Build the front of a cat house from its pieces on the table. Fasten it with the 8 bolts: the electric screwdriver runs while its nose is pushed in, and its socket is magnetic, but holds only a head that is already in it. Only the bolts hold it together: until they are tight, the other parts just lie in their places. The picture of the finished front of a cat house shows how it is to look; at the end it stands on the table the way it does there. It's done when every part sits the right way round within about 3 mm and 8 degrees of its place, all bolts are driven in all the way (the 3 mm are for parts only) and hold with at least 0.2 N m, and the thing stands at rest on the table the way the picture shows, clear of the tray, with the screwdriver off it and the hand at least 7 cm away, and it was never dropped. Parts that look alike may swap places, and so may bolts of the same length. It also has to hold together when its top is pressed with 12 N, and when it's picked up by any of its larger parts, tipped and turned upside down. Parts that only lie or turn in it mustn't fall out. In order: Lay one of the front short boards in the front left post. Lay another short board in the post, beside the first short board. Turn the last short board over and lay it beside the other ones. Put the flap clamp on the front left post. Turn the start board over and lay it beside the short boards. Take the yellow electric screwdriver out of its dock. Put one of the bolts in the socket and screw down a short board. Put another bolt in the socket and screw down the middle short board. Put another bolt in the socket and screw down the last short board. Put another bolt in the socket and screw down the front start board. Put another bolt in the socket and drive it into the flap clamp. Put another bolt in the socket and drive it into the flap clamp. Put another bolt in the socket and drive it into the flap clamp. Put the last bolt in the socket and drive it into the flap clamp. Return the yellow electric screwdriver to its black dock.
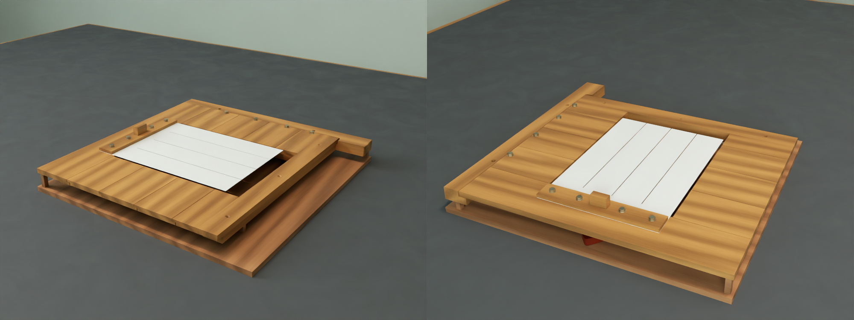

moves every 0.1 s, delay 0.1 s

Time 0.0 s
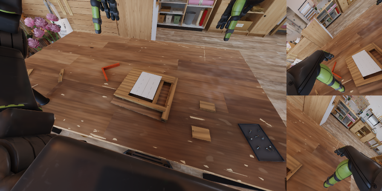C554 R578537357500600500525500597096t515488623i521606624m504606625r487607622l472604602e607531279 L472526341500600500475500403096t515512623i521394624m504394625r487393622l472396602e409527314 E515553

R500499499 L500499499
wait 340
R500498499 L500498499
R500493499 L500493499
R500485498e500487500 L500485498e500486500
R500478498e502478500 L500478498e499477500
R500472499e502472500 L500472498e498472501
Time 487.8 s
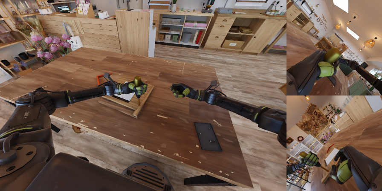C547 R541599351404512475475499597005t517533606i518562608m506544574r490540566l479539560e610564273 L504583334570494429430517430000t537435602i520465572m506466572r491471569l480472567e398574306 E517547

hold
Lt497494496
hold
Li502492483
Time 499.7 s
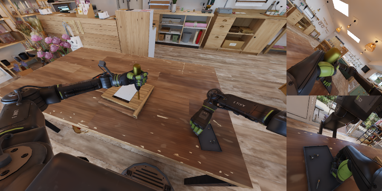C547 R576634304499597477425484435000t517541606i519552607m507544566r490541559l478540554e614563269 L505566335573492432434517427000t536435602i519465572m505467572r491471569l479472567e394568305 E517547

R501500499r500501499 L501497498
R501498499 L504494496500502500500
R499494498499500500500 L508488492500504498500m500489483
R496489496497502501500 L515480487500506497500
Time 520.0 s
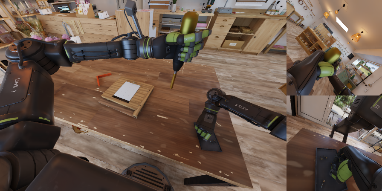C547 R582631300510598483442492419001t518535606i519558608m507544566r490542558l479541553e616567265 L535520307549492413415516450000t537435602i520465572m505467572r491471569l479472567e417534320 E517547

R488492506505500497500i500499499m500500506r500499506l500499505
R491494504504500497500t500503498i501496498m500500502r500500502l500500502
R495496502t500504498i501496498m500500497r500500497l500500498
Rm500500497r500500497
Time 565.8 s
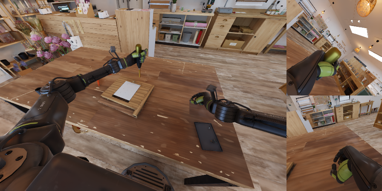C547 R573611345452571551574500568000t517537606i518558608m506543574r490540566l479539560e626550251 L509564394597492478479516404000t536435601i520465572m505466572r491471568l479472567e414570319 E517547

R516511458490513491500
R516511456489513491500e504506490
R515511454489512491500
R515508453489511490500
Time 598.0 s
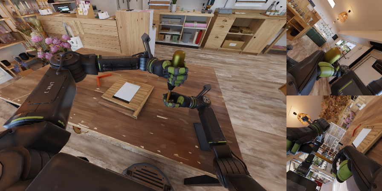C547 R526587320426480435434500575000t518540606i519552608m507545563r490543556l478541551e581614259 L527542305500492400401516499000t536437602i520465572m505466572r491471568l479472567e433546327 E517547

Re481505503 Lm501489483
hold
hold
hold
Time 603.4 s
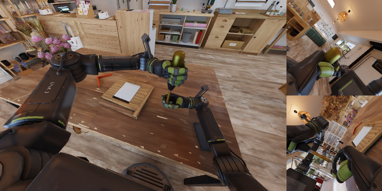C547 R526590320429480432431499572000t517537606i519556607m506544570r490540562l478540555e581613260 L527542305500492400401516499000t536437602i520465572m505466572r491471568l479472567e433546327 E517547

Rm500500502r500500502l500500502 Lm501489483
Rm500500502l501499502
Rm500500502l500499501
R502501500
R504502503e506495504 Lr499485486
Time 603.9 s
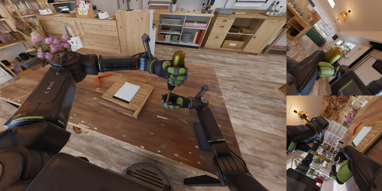C547 R526590320429480432431499572006t517532606i518562608m506544573r490540566l479539559e581613260 L527542305500492400401516499000t536437602i520465572m506466572r491471568l479472567e433546327 E517547

R509504507
R514505511501499499500l501500500e508486513 L500498499
R521504517502499497500 L498497503501498500500
R528500523503499496500 L496498508501496500500m500489483
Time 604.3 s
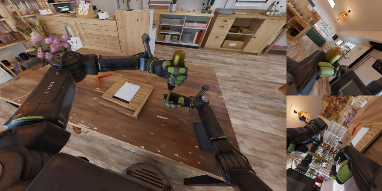C547 R530592323429481432431499572006t517532606i518562608m506544574r490540566l478539559e584610263 L527542306500492400401516499000t536437602i520465572m506466572r492471567l479472567e433546327 E517547

R532497526504500494500 L493501518501492500500
R534495527506502493500 L490506528501488500500
R536494528507505491500e510455528 L486510537501484500500
R534493526508508490500 L484513542502482500500r498485487
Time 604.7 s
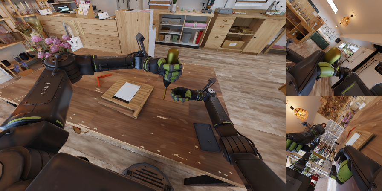C547 R543593334428491432431501573006t517532606i518562608m506544574r490540566l479539559e586596275 L525544313512492401402516487000t536437602i520465572m506466572r492471567l479472567e428547326 E517547

R531493521509509491500 L484514543502481500500
R524494515508508492500 L485514542501482500500m499489483
R516496510506506494500 L485515542501482500500
R509498505504504496500 L485515542501481501500
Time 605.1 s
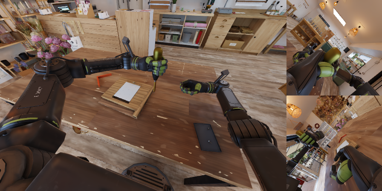C547 R556591345420508440440500580006t517532606i518562608m506544574r490540566l479539559e590581283 L519550333538493408409516462000t536437602i520465572m505466572r491471568l479472567e419550323 E517547

R503498501 L485515543501481501500
L486515542501481500500
L486515541501481500500e495507497
Re500499500 L486515540501481501500
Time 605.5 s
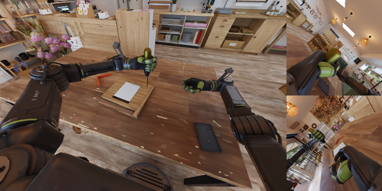C547 R558590347418513444443499582006t517532606i518562608m506544574r490540566l479539559e590578284 L514557352562493422423516438000t536437602i520465572m505466572r491471568l479472567e415555321 E517547

L487514541501481501500m500489483e498507499
Re500504499 L488517540500481501500
L488512540501481500500
L487514540501482501500r498485487
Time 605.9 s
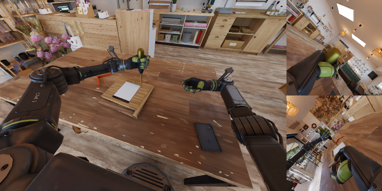C547 R559590347418513444443500582006t517532606i518562608m506544574r490540566l479539559e591578283 L508564372581493442443516419000t536437602i520465572m505466572r491471568l479472567e413557320 E517547

L487515539500482501500
L489515536500483501500
L492516528500486501500m501489483
L496515518501491501500i501492483
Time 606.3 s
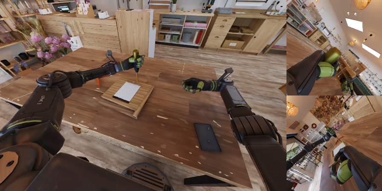C547 R558590347418513444443500582006t517532606i518562608m506544574r490540566l479539559e590578283 L503572390593494465466515407000t536437602i520465572m505466572r491471568l479472567e415563320 E517547

L499511508501495501500
L501506502
L501502499
L501500497500500501500
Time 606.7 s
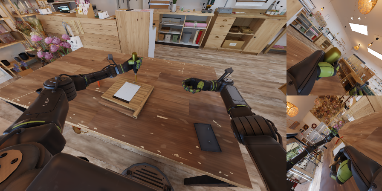C548 R558590347418513444443500582006t517532606i518562608m506544574r490540566l479539559e590578283 L501577396596494474475516405000t536437602i519465572m506466572r491471568l479472567e417567320 E517547

Li502492483
Lm500489483
L501497499500500501500
hold
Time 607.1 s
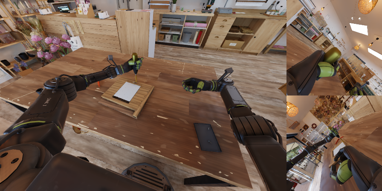C547 R558590347418513444443500582006t517532606i518562608m506544574r490540566l479539559e590578283 L502578396596494474475515404000t536437602i520465572m506466572r491471568l479472567e417567320 E517547

L501498498
hold
hold
hold
hold
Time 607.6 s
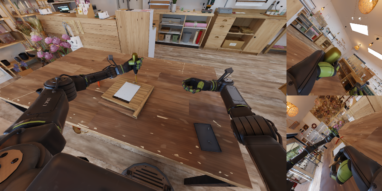C547 R558590347418513444443500582006t517532606i518562608m506544574r490540566l479539559e590578283 L502578396596494474475515404000t536437602i520465572m506466572r491471568l479472567e417567320 E517547

hold
Ll500489480
hold
Lm499489483
L500499498
L500500498r498486486
L500501498
L501500498
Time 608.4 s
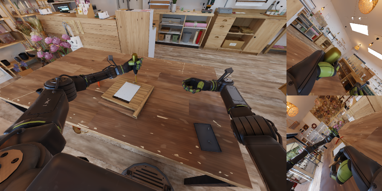C547 R558590347418513444443500582006t517532606i518562608m506544574r490540566l479539559e590578283 L501579396596494474475515404000t536437602i520465572m505466572r491471567l479472567e417567320 E517547

L501500498m500489483
hold
L501499498r498485487
hold
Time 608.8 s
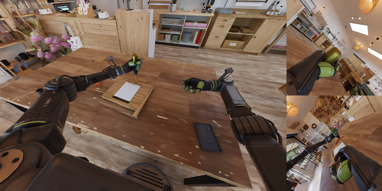C547 R558590347418513444443500582006t517532606i518562608m506544574r490540566l479539559e590578283 L501579396596494474475515404000t536437602i520465572m505466572r491471567l479472567e417568320 E517547

hold
hold
Ll499489481e503505500
Lm501489483
L500499499
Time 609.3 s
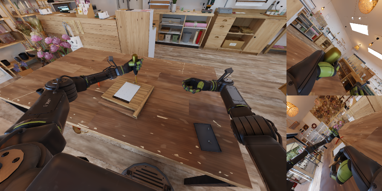C547 R558591347418513444443500582006t517532606i518562608m506544574r490540566l479539559e590578283 L502580396596494474475515404000t536437602i520465572m505466572r491471567l479472567e417569320 E517547

L501501498
L501501498
L500501498
L500501499
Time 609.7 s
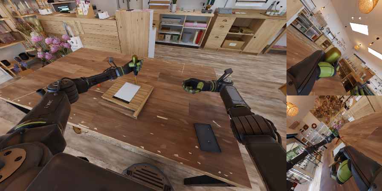C547 R558591347418513444443500582006t517532606i518562608m506544574r490540566l479539559e590578284 L502581396596494474475515404000t536437602i520465572m506466572r491471567l479472567e418570320 E517547

L500502499
L501502498m500489483
L501503498
L500504499
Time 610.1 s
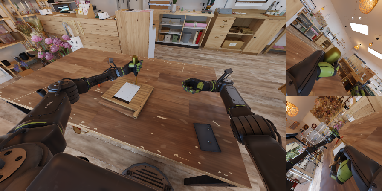C547 R558591347418513444443500582006t517532606i518562608m506544574r490540566l479539559e590578284 L502582396596494474475515404000t536437602i520465572m506466572r491471567l479472567e418571320 E517547

hold
hold
Ll499489480
hold
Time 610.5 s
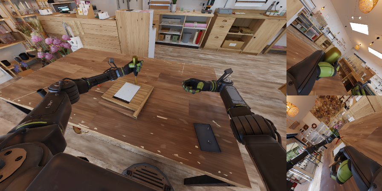C547 R558591347418513444443500582006t517532606i518562608m506544574r490540566l479539559e590578284 L502583396596494474475515404000t536437602i520465572m506466572r491471567l479472567e418571320 E517547

L500502499
hold
hold
L499502499m499489483
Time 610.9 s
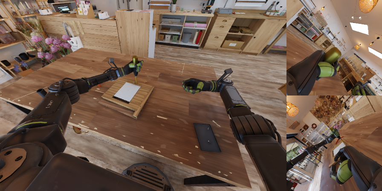C547 R558591347418513444443500582006t517532606i518562608m506544574r490540566l479539559e590578284 L502583396596495474475515404000t536437602i520465572m506466572r491471567l479472567e418571320 E517547

hold
hold
L499503499
hold
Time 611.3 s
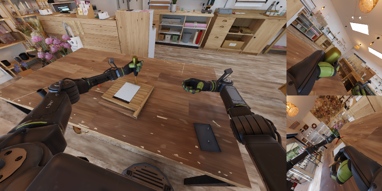C547 R558591347418513444443500582006t517532606i518562608m506544574r490540566l479539559e590578284 L502583396596494474475515404000t536437602i520465572m505466572r491471567l479472567e418571320 E517547

hold
Lm500489483
Ll500489480
hold
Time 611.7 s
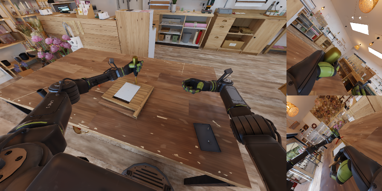C547 R558591347418513444443500582006t517532606i518562608m506544574r490540566l479539559e590578284 L502583396596494474475515404000t536437602i520465572m505466572r491471567l479472567e419571320 E517547

Lr499485487
hold
L500502499
hold
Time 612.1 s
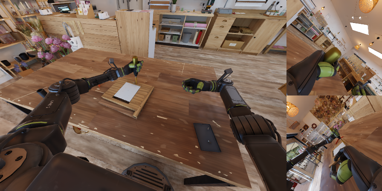C547 R558591347418513444443500582006t517532606i518562608m506544574r490540566l479539559e590578284 L502583396596494474475515404000t536437602i520465572m505466572r492471567l479472567e419571320 E517547

hold
L499502498r498485487
Lm500489483
L499502499l499489480
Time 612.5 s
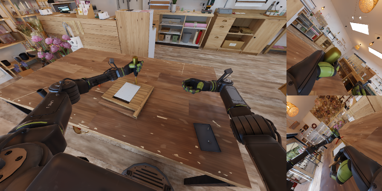C547 R558591347418513444443500582006t517532606i518562608m506544574r490540566l479539559e590578284 L502583396596495474475515404000t536437602i520465572m505466572r492471568l479472567e419571320 E517547

hold
hold
L500502499
hold
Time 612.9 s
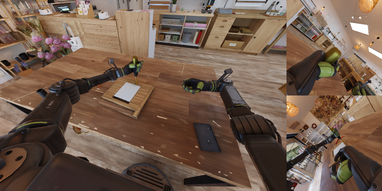C547 R558591347418513444443500582006t517532606i518562608m506544574r490540566l479539559e590578284 L502584396596494474475515404000t536437602i520465572m505466572r492471568l479472567e419572320 E517547

hold
hold
L499502499
hold
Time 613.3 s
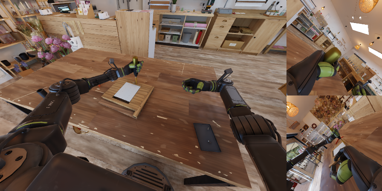C547 R558591347418513444443500582006t517532606i518562608m506544574r490540566l479539559e590578284 L502584396596495474475515404000t536437602i520465572m505466572r492471568l479472567e419572320 E517547

Lr497485487
hold
L500502498
hold
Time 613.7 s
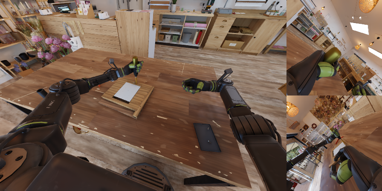C547 R558591347418513444443500582006t517532606i518562608m506544574r490540566l479539559e590578284 L502584396596494474475515404000t536437602i520465572m505466572r491471568l479472567e419572320 E517547

hold
L500503499
hold
hold
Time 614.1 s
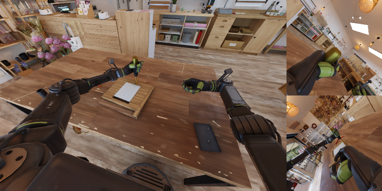C547 R558591347418513444443500582006t517532606i518562608m506544574r490540566l479539559e590578284 L502584396596495474475515404000t536437602i520465572m505466572r491471568l479472567e419572320 E517547

Lr499485486
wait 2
Le503526493
hold
R500499498500501500500 L498503499
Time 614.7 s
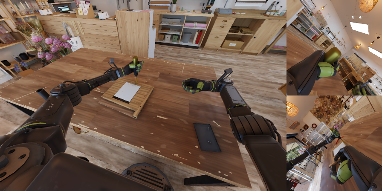C547 R558591347418513444443500582006t517532606i518562608m506544574r490540566l479539559e590578284 L502584396596495474475515404000t536437602i520465572m505466572r491471567l479472567e419574320 E517547

hold
L500502498500501500500
hold
hold
